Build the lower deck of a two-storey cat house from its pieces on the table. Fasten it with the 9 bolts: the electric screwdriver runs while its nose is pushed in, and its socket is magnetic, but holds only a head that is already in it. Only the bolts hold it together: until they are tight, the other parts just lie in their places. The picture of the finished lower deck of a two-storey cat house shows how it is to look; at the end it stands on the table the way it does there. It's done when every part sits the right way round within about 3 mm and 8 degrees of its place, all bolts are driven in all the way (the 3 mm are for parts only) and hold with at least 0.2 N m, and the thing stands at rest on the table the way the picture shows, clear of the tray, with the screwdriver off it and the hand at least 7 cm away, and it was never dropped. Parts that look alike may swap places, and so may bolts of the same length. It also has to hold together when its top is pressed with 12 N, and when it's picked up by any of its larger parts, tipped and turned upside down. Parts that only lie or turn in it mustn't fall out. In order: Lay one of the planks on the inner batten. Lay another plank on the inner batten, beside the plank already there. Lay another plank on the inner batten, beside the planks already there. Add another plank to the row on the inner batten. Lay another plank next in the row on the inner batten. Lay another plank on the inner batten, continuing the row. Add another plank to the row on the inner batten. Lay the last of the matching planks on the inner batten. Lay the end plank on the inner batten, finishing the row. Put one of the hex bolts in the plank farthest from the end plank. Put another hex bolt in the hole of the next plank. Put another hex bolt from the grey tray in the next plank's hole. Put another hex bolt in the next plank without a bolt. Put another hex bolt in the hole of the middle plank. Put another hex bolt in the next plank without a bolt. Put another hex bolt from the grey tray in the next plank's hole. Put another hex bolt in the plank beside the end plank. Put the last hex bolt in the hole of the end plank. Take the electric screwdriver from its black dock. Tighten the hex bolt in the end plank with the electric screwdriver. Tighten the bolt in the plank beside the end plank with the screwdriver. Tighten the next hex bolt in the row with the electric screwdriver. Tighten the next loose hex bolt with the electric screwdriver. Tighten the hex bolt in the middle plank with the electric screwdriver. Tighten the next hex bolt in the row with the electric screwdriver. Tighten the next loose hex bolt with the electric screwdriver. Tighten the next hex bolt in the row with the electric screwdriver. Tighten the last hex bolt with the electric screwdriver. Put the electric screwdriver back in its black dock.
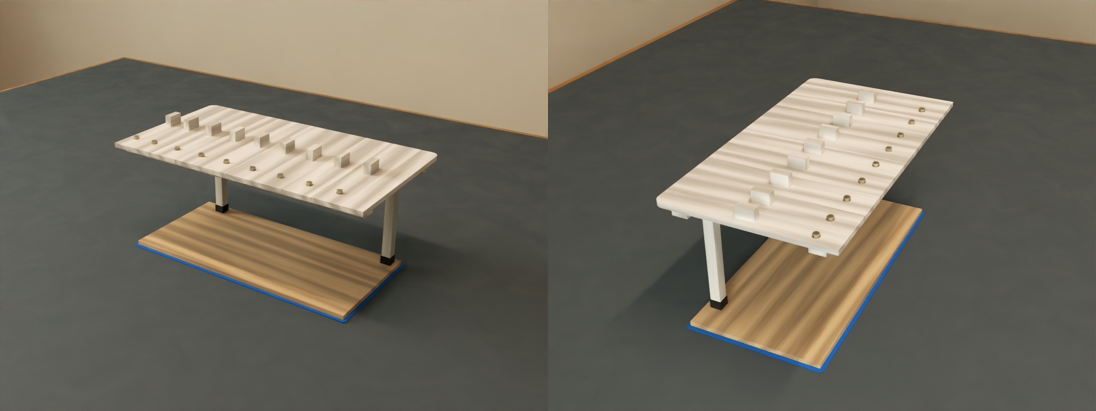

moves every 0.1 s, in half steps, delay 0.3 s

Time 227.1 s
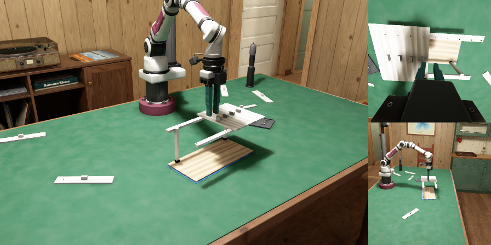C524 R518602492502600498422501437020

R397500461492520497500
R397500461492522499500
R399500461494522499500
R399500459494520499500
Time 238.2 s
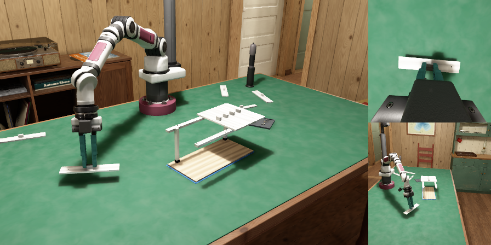C524 R431629459503597474402498483017

R588440528508440501500
R588440530506438501500
R590442530506438501500
R590444530506440499500
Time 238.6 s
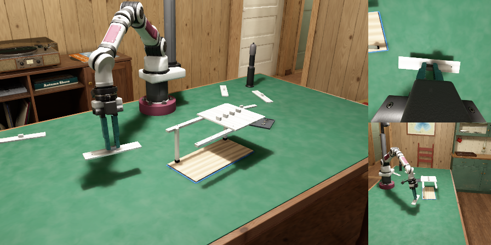C524 R449616465509598481417497445017

R590446530506438497500
R592448530504436498500
R594454530504436498500
R594460532504436496500
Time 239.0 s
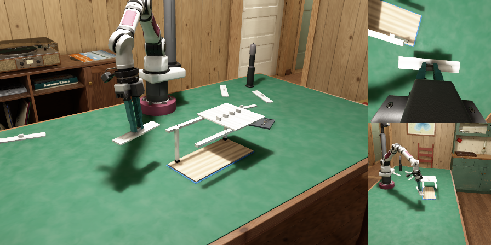C524 R467604471514598489448498415017

R594472532505436493500
R594484532505436493500
R594496534503434494500
R592508534501436492500
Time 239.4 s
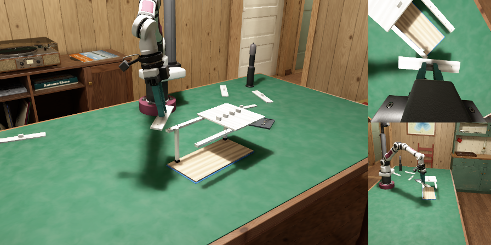C524 R486594477518598499490500400017

R590522532503438490500
R586534531503440490500
R571540526501450492500
R552542518501464492500
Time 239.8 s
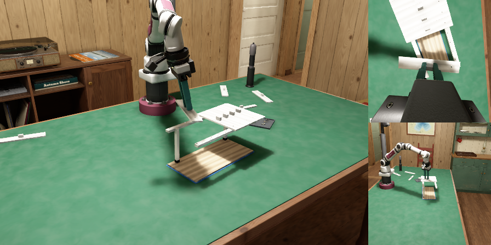C524 R505593484520598509536502407017

R527540509
R510532503500494498500
R502516500
hold
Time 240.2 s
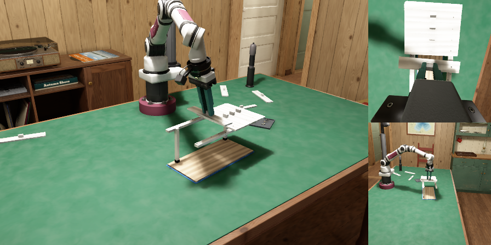C524 R521602490520596519568500426017

hold
hold
hold
hold
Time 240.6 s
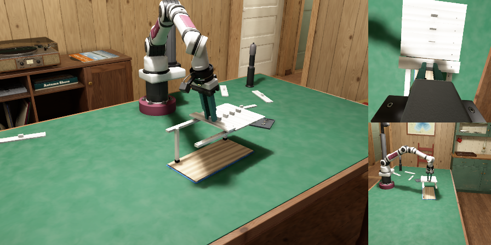C524 R521605490520596519568500427017

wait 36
R500502500
R500504500
R500506500
hold
R502504502
R502504502
R502504502
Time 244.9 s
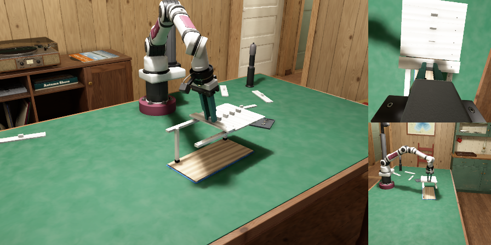C524 R521606490520596519568500427017

hold
R500504500
R500506500
R500506500
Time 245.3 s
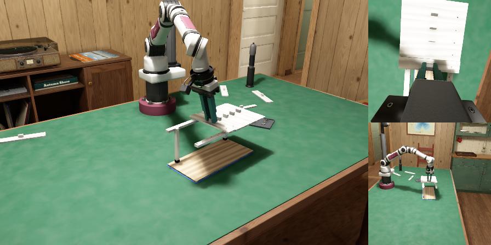C524 R522606490520596519568500427017

hold
hold
hold
hold
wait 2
